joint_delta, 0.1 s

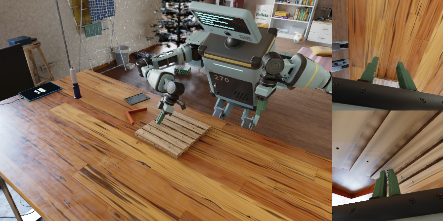R joints 106 40 -87 117 -128 99 -65, 511 -208 49, 35 -26 -90, 64 77 3, 6. L joints 139 59 -83 116 -71 105 -32, 432 279 267, -1 0 -100, 100 -4 -1, 41. Torso joints 348. Base. Camera 1392 498 818, -68 -51 -53, -60 80 1

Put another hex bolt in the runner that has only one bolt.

R498499498500497499502494 L500500500501499500501500 B500500500
